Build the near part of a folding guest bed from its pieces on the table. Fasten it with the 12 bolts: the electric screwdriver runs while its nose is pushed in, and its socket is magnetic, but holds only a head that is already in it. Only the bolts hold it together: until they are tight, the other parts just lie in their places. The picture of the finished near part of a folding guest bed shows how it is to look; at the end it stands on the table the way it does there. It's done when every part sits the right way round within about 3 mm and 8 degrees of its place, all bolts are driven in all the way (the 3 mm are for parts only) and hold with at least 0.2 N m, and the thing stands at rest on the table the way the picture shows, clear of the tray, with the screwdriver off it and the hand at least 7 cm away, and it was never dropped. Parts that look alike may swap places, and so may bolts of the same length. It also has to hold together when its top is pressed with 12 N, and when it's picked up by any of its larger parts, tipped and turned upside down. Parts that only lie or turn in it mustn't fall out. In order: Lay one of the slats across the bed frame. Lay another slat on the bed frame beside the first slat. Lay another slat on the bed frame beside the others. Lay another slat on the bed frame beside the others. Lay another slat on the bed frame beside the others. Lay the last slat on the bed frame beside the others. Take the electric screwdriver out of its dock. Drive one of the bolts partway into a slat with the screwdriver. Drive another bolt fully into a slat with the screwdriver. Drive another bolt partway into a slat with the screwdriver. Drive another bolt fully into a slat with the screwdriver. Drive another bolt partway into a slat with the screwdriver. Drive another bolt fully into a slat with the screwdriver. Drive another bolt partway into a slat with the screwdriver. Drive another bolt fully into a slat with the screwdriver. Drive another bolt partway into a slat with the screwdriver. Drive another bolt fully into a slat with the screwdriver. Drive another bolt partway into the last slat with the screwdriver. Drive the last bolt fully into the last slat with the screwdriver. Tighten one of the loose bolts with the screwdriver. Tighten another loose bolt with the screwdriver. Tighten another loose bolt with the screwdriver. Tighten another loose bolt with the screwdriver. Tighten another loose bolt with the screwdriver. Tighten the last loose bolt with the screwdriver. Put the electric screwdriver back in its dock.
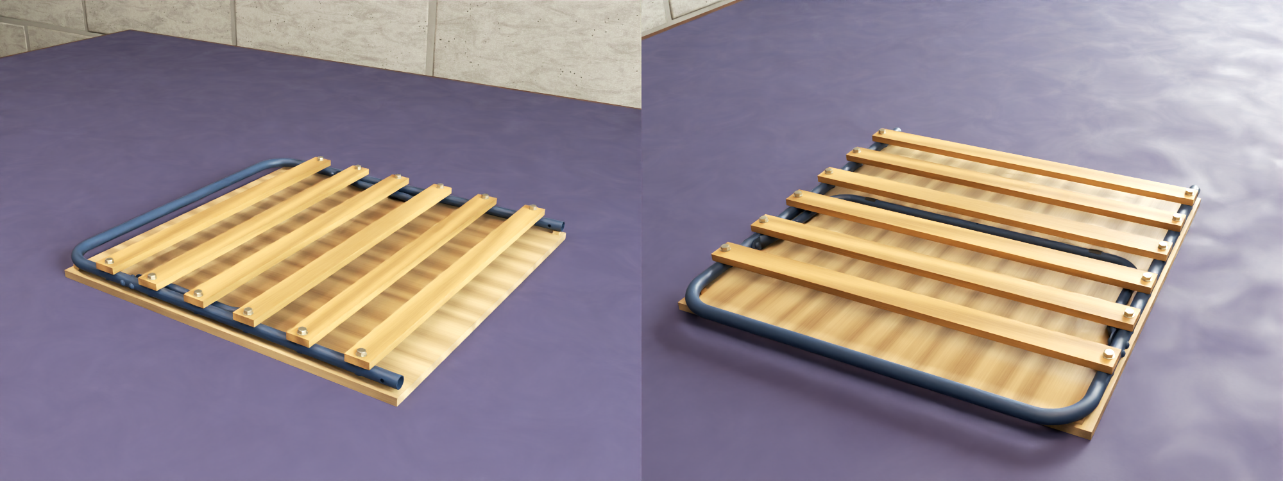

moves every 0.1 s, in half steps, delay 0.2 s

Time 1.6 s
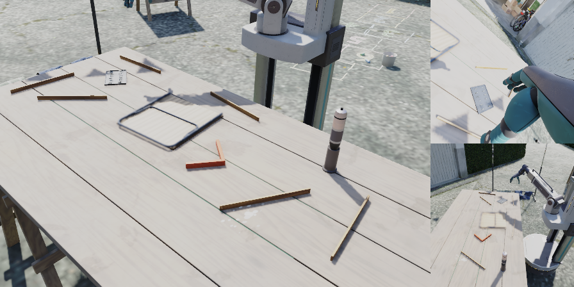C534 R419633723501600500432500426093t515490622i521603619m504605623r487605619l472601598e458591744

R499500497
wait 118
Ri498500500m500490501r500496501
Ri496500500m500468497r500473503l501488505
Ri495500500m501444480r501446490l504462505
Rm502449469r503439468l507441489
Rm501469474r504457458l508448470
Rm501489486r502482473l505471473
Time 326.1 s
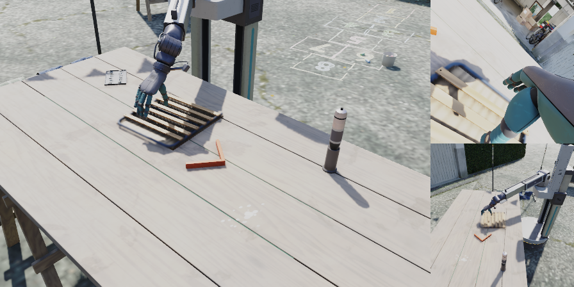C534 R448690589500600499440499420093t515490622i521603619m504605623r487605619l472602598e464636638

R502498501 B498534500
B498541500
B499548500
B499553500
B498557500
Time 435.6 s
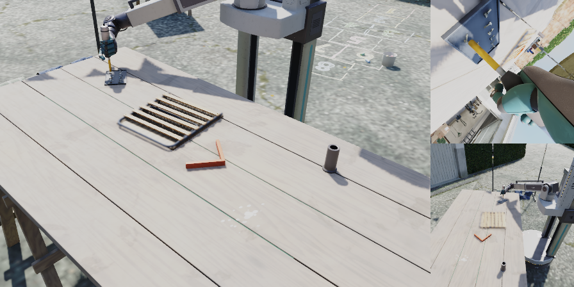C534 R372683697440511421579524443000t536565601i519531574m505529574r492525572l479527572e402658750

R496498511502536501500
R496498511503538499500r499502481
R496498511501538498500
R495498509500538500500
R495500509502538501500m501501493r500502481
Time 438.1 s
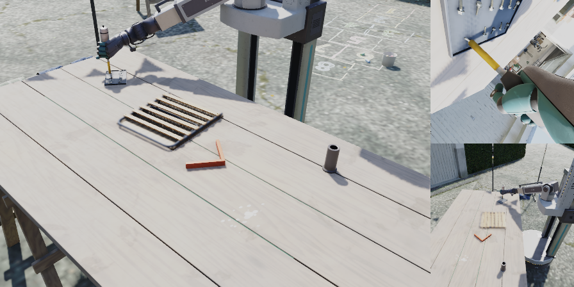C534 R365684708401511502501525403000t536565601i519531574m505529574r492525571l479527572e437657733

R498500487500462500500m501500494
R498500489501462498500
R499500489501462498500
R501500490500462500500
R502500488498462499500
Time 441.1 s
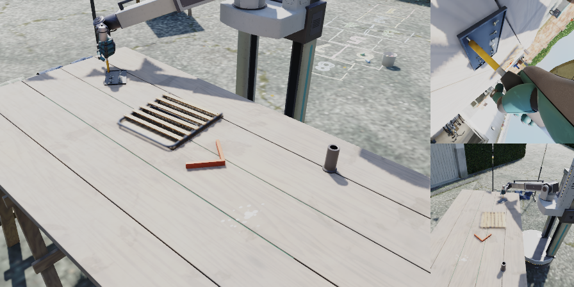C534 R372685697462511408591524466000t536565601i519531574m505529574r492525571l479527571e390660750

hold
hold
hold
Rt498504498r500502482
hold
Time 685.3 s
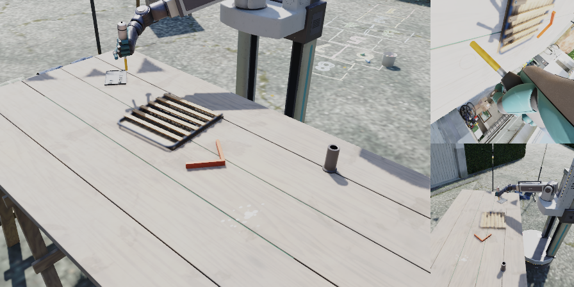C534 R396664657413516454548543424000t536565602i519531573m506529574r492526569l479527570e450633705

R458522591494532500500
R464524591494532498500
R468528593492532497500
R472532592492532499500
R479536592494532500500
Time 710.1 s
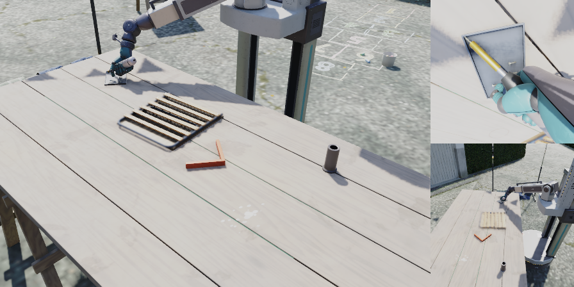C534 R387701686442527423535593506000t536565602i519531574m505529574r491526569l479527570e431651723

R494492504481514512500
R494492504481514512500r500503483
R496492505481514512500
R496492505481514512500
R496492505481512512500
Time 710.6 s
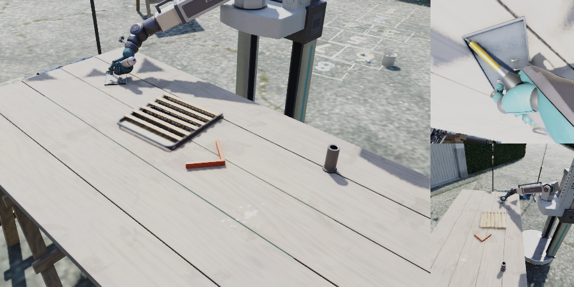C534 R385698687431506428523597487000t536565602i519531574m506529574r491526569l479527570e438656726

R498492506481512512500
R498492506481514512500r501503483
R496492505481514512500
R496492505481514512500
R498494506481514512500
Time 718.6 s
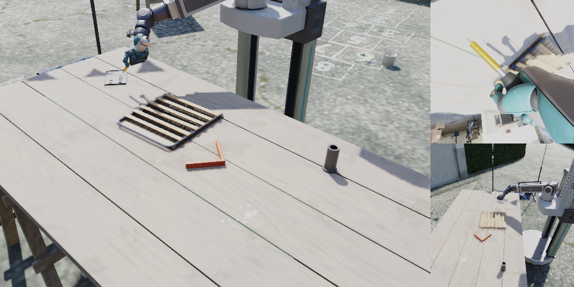C534 R414671650446510416554580474000t537565602i519531574m506529574r492526569l479527570e451635706

R562498437510470470500t498503498
R553500432510470470500
R549504430510470472500
R548510430508470471500
R547514432508472471500
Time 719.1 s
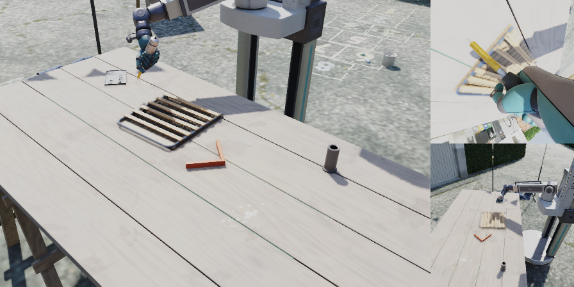C534 R431672633472528408576565497000t536565601i519531574m505529574r492526569l479527570e449631691

R546518433510472472500m501501499
R541522442508474475500
R531526454507480481500
R518528472504488489500
R506526487502494494500t498502499
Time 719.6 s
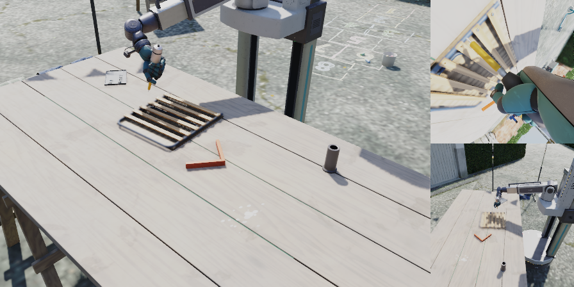C534 R444677617501538407586546520000t536566601i519531574m506529574r492526569l479527570e442635672

R501520498i501500491m500499500
R500512500
hold
R500500500t497503499
hold
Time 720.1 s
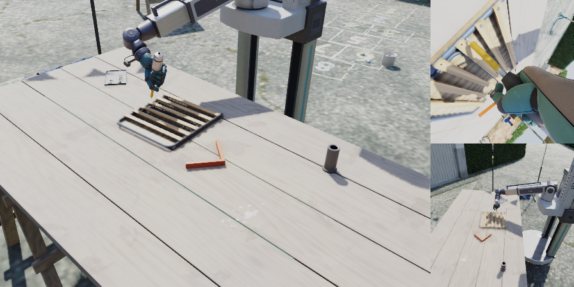C534 R446682614506538408587543523000t536565601i519531574m506529574r492526569l479527570e440641667

R497500501504500501500
R497498501
hold
R500498500m499500499
Rt498503498
hold
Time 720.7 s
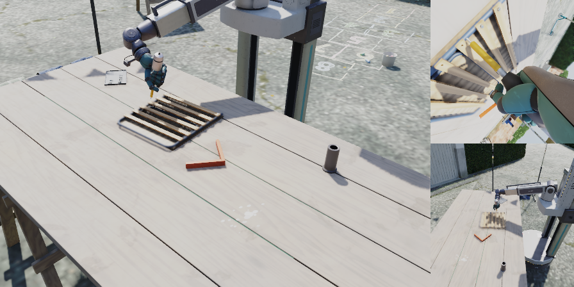C534 R446682614506539408587543524000t536565602i519531574m505529574r492526569l479527570e440641666

hold
hold
hold
Rm501500499l504502477
hold
hold
hold
Rl503501477
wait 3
Rt499503499
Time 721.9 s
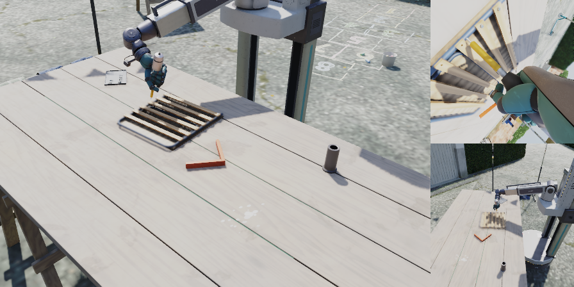C534 R446682614506539408587543524000t536565601i519531574m506529574r492526569l479527570e440641666

R498498499
R498498493500500500500m500500498
R496500488
R494502485
R494504487
R496504492t498503498l503501477
R499504497
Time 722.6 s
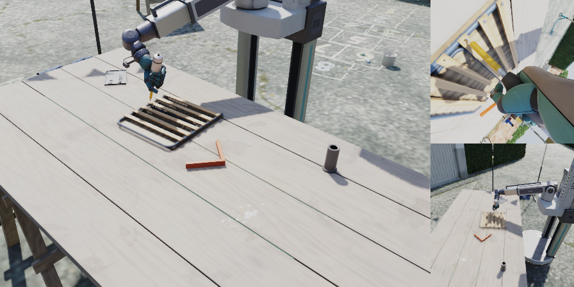C534 R445683612506539408587543524000t536565602i519531574m506529574r492526569l479527570e440642664

R500504500
R500502500m499500499
R501498498
R499498497
Rm500500499
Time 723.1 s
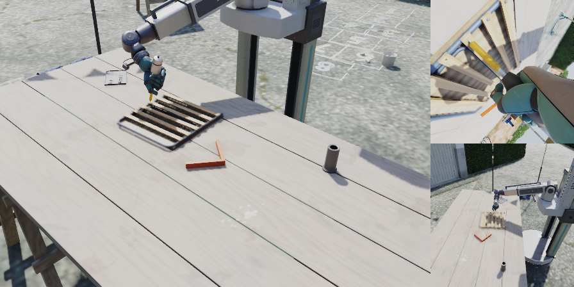C534 R445684611506539408587543524000t536565601i519531574m505529574r492526569l479527570e439643663

R498500499
R498498499501500498500
R499496502497500497500m501500499
R497494508494500494500
R494492511493500491500
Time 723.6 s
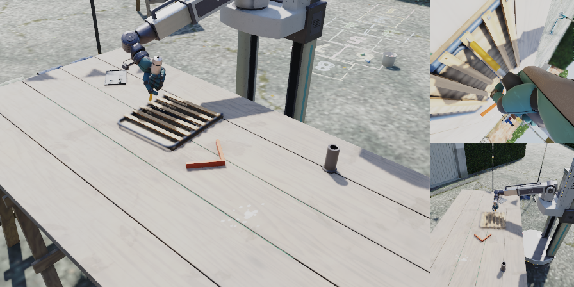C534 R445684610506538408587543523000t536565601i519531574m505529574r492526569l479527570e439643663

R490490511489500488500
R488490511487500487500
R485490512488500485500
R483490511488500485500
R485492512487500487500
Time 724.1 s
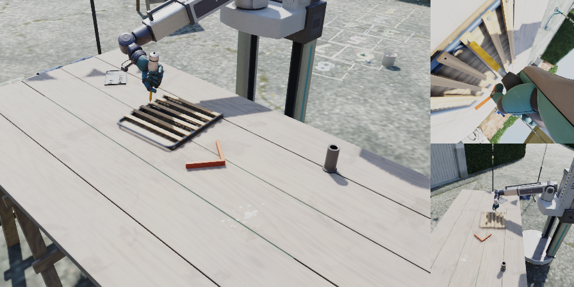C534 R443682613509528404591537519000t536565601i519531574m506529574r492526569l479527570e436646667

R487492514487500487500
R486492516486500487500
R487494514487500487500m499500500
R490496509493500491500
hold
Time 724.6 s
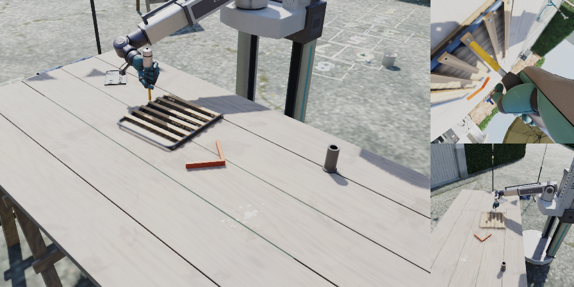C534 R439679617512514402595528515000t536565601i519531574m506529574r492526569l479527570e430652672

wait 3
Rm501500499
hold
R499500502
R501500504
R501502504
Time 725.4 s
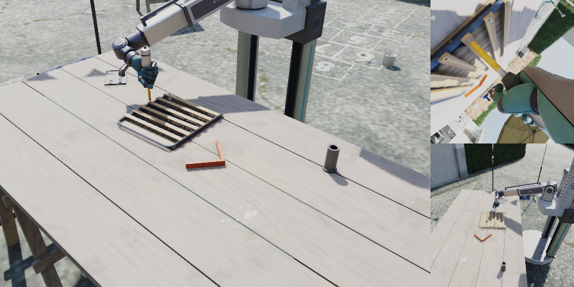C534 R439679617512511401596526515000t536565601i519531574m506529574r492526569l479527570e428654674

R499504502
R500506500504500501500t497503499
R501504503
R502502505502500501500
hold
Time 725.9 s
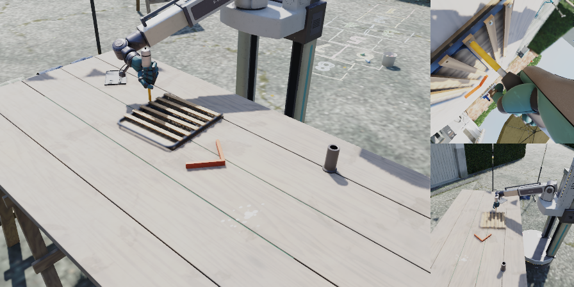C534 R439680618512512401595526515000t536565602i519531574m506529574r492526569l479527570e428654674

R496500499t498504498
R494502494
R494502492
hold
R499500502m499500499
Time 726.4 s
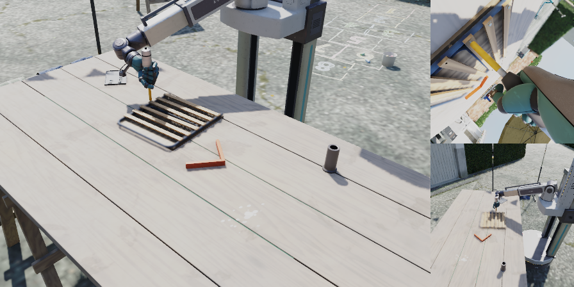C534 R439680618512513402595526515000t536565602i519531574m506529574r492526569l479527570e428654674

R502500505
R502500505
hold
R498500499
R495500496m501500499
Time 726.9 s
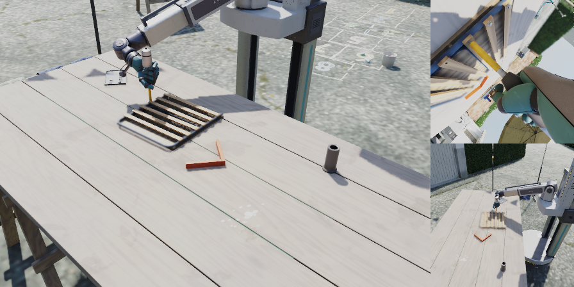C534 R439680618512512401595526515000t536565602i519531574m505529574r492526569l479527570e429654674

R493500495t498503498
hold
R499500502
R501500503
R502500505
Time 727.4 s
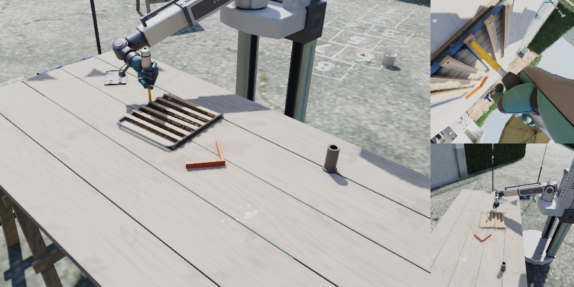C534 R439680618512513402596525515000t536566601i519532574m506529574r492526569l479527570e428654674

R501500503
R498500499i501499490
Rr501503483
hold
Rt499503499
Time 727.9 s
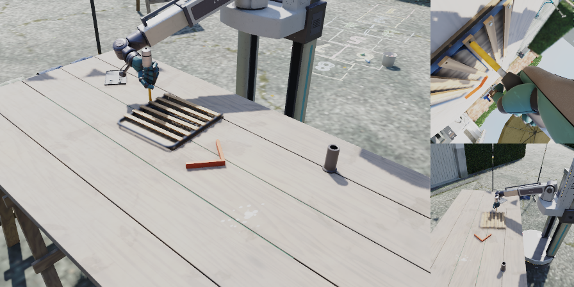C534 R439680618512512401595526515000t536565601i519531574m506529574r492526569l479527570e428654674

hold
Rr500503483
hold
hold
Rt498504498m499499499l504502477
hold
Ri501500491
Rm500500499
R498502499
R498504499r499503483l503501477
hold
Rt498504497
R498504499m501500499
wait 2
Rm500501499
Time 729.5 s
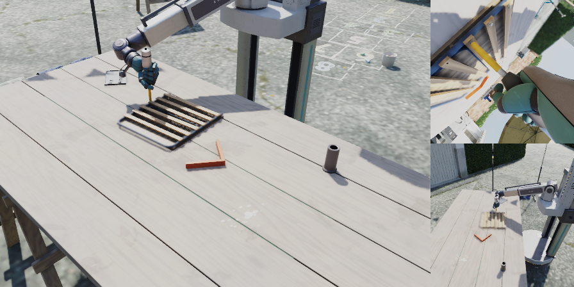C534 R439680618512513402595526515000t536566601i519531573m505528574r491526569l479527570e428655674

R500504500r500503483
Rt498503499
R498504499
hold
R498504499m500500499
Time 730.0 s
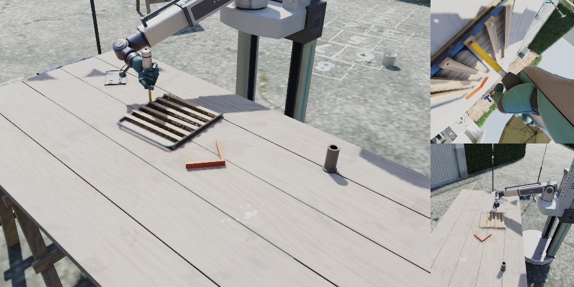C534 R439681618512513402595526515000t536566601i519531573m506529574r491526569l479527570e428655674

hold
hold
R498504499
Rr501503483
Rm500499499
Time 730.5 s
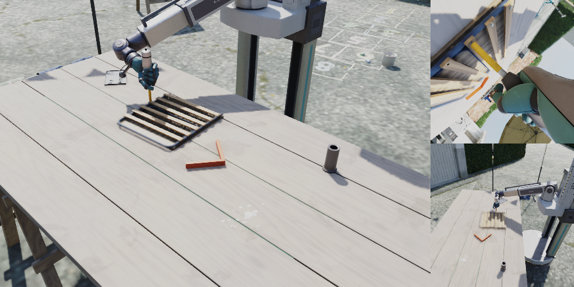C534 R439681618512513402595526515000t536565602i519531573m506529574r491526569l479527570e428655674

R498504499
hold
hold
R498504499
Rm500500499r500503483
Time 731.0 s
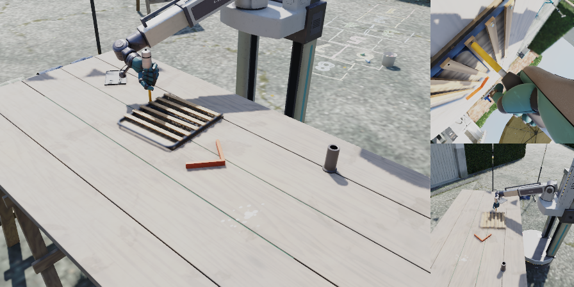C534 R439681618512513402595526515000t536565602i519531573m506529574r492526569l479527570e428655674

hold
R500504500
Rl503501477
R498504499
hold
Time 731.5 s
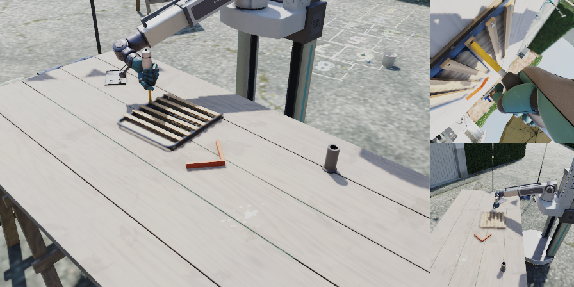C534 R439681618512513402595526515000t536565602i519531573m506529574r492526569l479527570e428655674

hold
hold
hold
Rm500501499r499503483
hold
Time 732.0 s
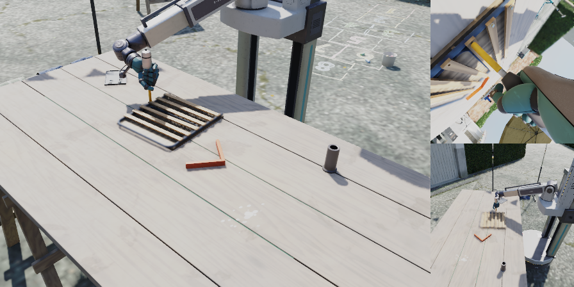C534 R439681618512513402595526515000t536565602i519531573m506529574r492526569l479527570e428655674

R498504499
R498506499t497503498
hold
hold
Rm500500499r500503483
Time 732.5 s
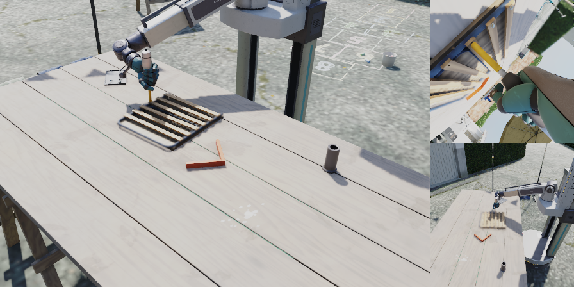C534 R439682618512513402595526515000t536565602i519531573m506529574r491526569l479527570e428655674

hold
hold
Rm500499499
R498506499
Rr501503483
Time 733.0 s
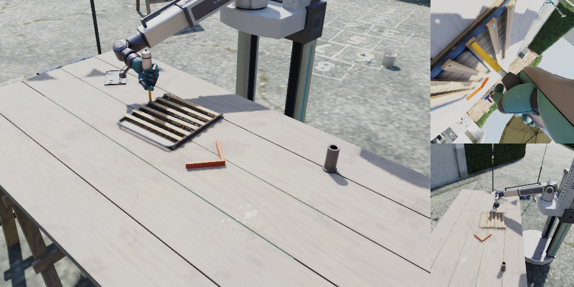C534 R439682618512513402595526515000t536565601i519531573m506529574r491526569l479527570e428656674

R498504499
hold
hold
R498506499t498503499l504502477
R498506499
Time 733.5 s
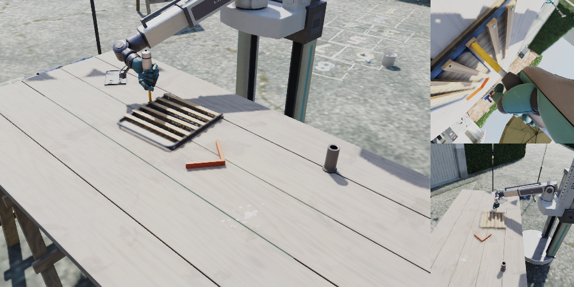C534 R439682618512513402595526515000t536565601i519531573m506529574r492526569l479527570e428656674

hold
Rr500503483
Rm500500499
hold
Rt499503498l503501477
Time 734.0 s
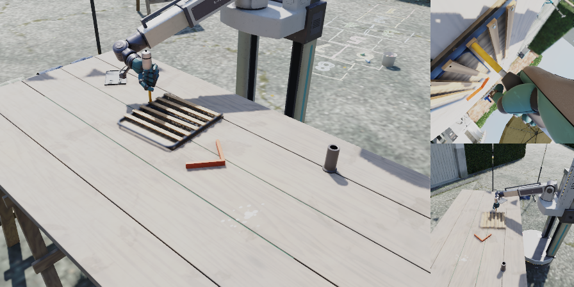C534 R439682618512513402595526515000t536565602i519531574m506529574r492526569l479527570e428656674

hold
R498506499
hold
Rm500501499
hold
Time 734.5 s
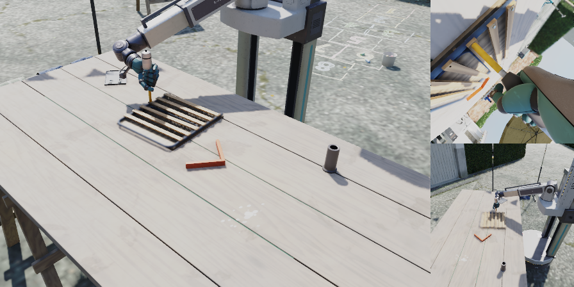C534 R439682618512513402595526515000t536565602i519531574m506529574r492526569l479527570e428656674

hold
Rr499503483
hold
hold
hold
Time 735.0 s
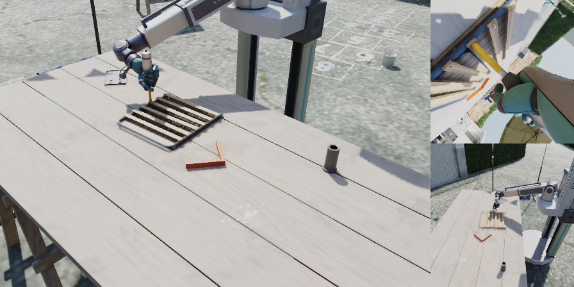C534 R439682618512514402595526515000t536565602i519531574m505529574r492526569l479527570e428656674

Rm500500499
Rr500503483
hold
Rm500499498
R497502501
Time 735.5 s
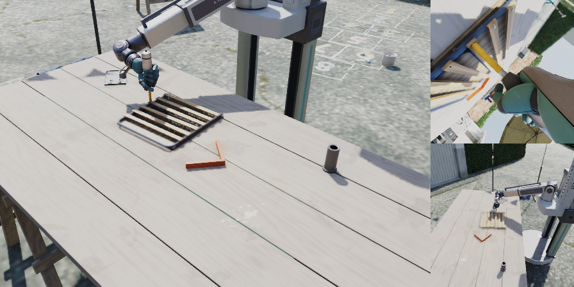C534 R439682618512514402595526515000t536565602i519531574m505529574r491526569l479527570e428656674

R499500504t498504498
R503502499502500505500
R510506491513500513500m500500499r501503483
R513508486521500520500i500501491
R517508482524500523500
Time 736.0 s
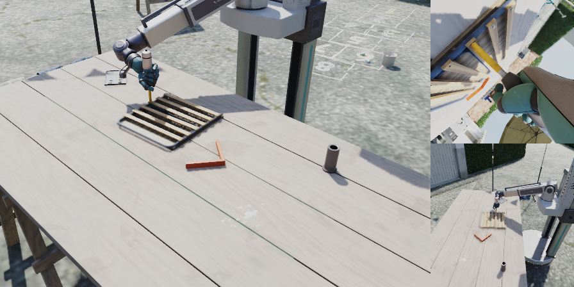C534 R440682618512514402595527515000t536565602i519531574m505529574r491526569l479527570e429655674

R517508482524500523500
R517508482524500523500i501500491
R516508484526500524500t498503499
R516510484526500524500r500503483
R510508489521500518500
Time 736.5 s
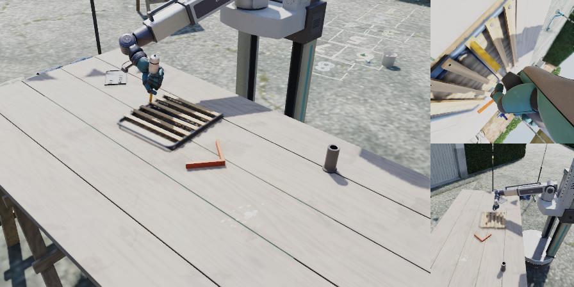C534 R444685613507534406589541522000t536566601i519532574m505529574r492526569l479527570e437646666

R504502495
hold
Rr499503483
R500498500502500501500
hold
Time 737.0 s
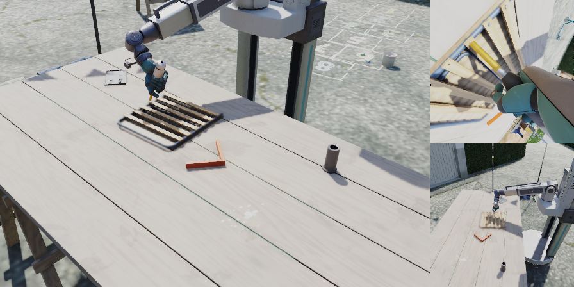C534 R446688611502547412583548528000t536565602i519532574m505529574r492526569l479527570e443641661

hold
hold
hold
hold
Rr500503483
Rt497503498
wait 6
Ri502499490
hold
hold
Rt498503498
hold
hold
Ri501500490
Rt498503499
hold
hold
hold
hold
Rt499503498
hold
hold
Ri500500491
R499492502
R499476504
R490462511498506499500
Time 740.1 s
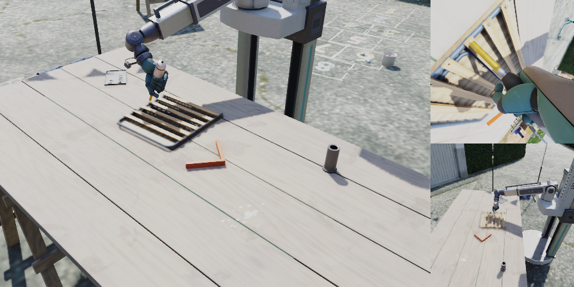C534 R446688611502547412583548528000t537565601i519531573m505529574r492526569l479527570e443641661

R472454526496518501500m501501499
R455456539492530499500t498503499
R448462548489534501500
R446472551489536501500m500500499
R446478553490538503500
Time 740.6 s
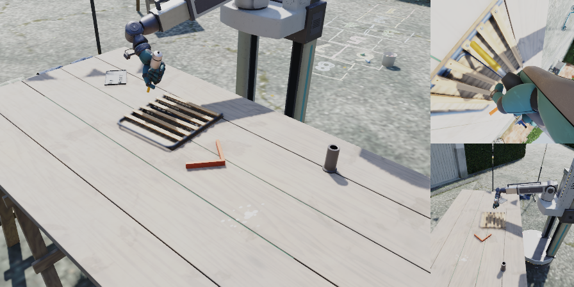C534 R441679615492544411586549516000t537565601i519531574m506529574r492526569l479527570e443635668

R447482556490538503500
R449482556489536501500
R449486556489536501500
R448488558491538501500
R449490561490538503500i501500491m499499499
